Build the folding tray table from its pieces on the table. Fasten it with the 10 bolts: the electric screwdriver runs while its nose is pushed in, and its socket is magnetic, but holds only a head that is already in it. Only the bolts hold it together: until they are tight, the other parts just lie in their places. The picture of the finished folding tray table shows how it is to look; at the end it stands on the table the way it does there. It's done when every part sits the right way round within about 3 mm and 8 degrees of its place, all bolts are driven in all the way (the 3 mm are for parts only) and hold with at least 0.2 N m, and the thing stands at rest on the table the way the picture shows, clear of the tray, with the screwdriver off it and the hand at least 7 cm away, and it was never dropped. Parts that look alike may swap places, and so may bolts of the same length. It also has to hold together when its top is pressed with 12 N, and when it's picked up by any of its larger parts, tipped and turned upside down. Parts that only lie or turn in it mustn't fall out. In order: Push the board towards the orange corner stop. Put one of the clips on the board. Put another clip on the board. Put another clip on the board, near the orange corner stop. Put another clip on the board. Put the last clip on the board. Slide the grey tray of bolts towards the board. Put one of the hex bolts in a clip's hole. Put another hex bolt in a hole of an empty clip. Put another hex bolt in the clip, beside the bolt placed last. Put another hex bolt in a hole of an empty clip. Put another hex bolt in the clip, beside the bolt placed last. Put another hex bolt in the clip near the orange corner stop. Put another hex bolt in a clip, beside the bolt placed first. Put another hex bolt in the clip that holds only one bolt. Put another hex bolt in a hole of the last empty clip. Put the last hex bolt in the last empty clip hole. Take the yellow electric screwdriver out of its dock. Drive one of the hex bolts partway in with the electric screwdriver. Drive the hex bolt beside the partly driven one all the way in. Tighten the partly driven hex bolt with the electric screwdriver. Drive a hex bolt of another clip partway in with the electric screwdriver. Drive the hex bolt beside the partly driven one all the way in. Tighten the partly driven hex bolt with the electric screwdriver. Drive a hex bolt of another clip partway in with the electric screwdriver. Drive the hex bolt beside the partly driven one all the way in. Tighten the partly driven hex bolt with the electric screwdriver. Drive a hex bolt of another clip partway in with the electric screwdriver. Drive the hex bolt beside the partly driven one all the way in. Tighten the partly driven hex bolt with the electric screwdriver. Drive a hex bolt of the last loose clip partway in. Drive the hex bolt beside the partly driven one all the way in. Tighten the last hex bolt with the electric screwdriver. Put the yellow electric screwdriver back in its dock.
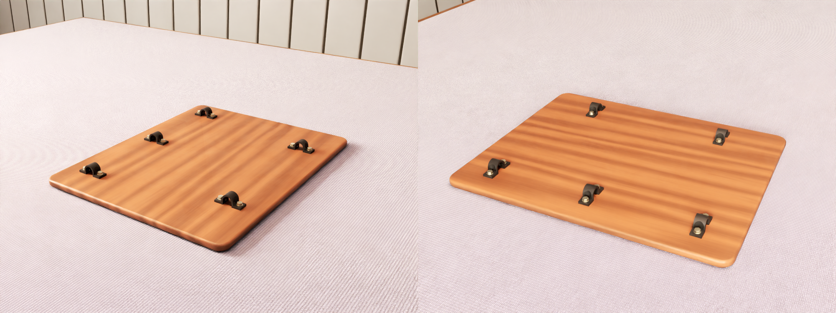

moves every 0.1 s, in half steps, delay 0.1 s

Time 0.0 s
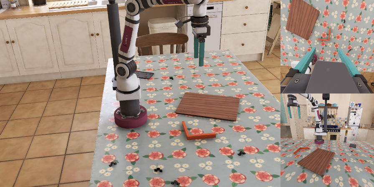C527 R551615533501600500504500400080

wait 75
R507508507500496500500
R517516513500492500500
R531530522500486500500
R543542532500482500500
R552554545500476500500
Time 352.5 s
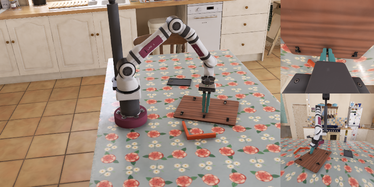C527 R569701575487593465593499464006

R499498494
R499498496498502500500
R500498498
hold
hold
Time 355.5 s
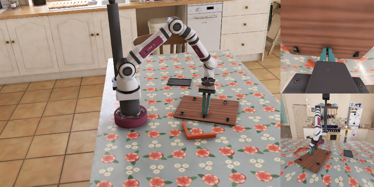C527 R569703573487592464593499463006

R500502500
R500504500
hold
R500502500
hold
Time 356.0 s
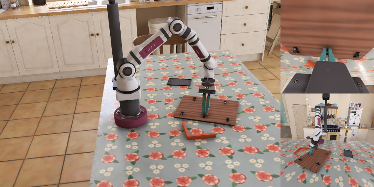C527 R569703573487592464593499463006

hold
hold
hold
hold
hold
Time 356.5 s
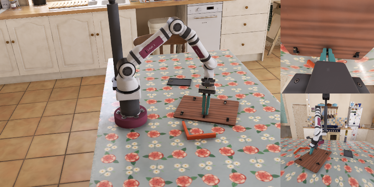C527 R569703573487592464593499463006

hold
hold
hold
hold
hold
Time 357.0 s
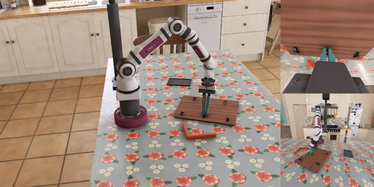C527 R569703573487592464593499463006

hold
hold
hold
hold
hold
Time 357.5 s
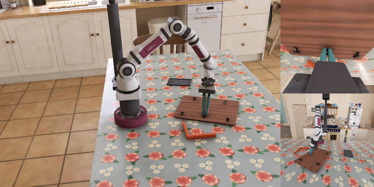C527 R569703573487592464593499463006

R500500500
hold
R500498500500500500514
R500498500500500500504
hold
hold
